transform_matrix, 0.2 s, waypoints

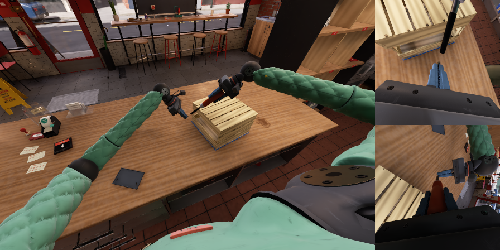R 644 -379 1099, 28 65 -71, 30 64 71, 30. L 708 -242 962, -25 -53 -81, -90 43 0, 2. Base. Head -21 46. Camera 138 -37 1522, 64 -25 -73, -36 -93 0
right matrix: -0.911 0.302 0.281 0.644 0.412 0.641 0.648 -0.379 0.015 0.706 -0.708 1.099; gripper: 0.030
left matrix: -0.348 -0.904 -0.247 0.708 -0.735 0.427 -0.527 -0.242 0.582 -0.002 -0.813 0.962; gripper: 0.002
base: 0.000 0.000 0.000
head: -0.371 0.802

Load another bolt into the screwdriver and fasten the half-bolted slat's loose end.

right matrix: -0.911 0.301 0.282 0.644 0.412 0.639 0.649 -0.378 0.015 0.708 -0.706 1.099; gripper: 0.021
left matrix: -0.347 -0.904 -0.249 0.708 -0.735 0.428 -0.526 -0.242 0.582 0.000 -0.813 0.962; gripper: 0.000
